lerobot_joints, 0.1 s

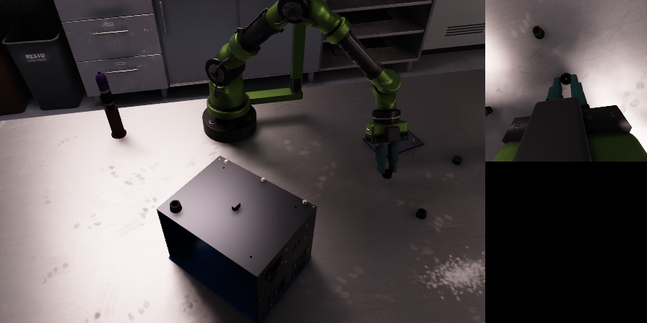R joints -47 38 20 101 -75 53 95, 311 386 809, 50 -1 -87, -2 -100 -1, 21. Camera 1039 -63 1587, -72 7 -69, 13 99 -4
{"j1.pos": -47.5, "j2.pos": 38.3, "j3.pos": 19.7, "j4.pos": 101.0, "j5.pos": -75.0, "j6.pos": 52.7, "j7.pos": 95.2, "grip.pos": 22}

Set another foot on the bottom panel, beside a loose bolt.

{"j1.pos": -44.7, "j2.pos": 34.9, "j3.pos": 19.2, "j4.pos": 101.2, "j5.pos": -71.4, "j6.pos": 56.2, "j7.pos": 93.1, "grip.pos": 0}
